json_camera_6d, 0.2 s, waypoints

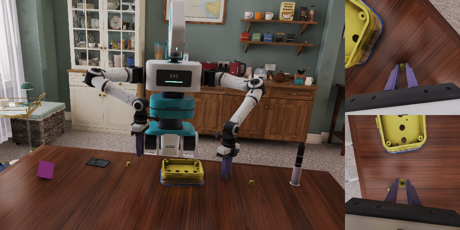R -166 196 1426, -5 95 29, -27 27 -93, 25. L 275 311 1435, -4 96 29, 74 -17 65, 21. Base. Camera 718, 4 -96 -29
{"right": {"position": [-0.166, 0.196, 1.426], "rotation": [0.963, 0.124, -0.241, -0.266, 0.270, -0.925], "gripper": 0.025}, "left": {"position": [0.275, 0.311, 1.435], "rotation": [-0.674, -0.243, 0.697, 0.737, -0.167, 0.655], "gripper": 0.021}, "base": [0.000, 0.000, 0.000]}

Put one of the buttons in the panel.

{"right": {"position": [-0.072, 0.200, 1.410], "rotation": [0.994, 0.073, -0.077, -0.095, 0.285, -0.954], "gripper": 0.021}, "left": {"position": [0.275, 0.311, 1.435], "rotation": [-0.667, -0.249, 0.702, 0.743, -0.159, 0.650], "gripper": 0.016}, "base": [0.000, 0.000, 0.000]}
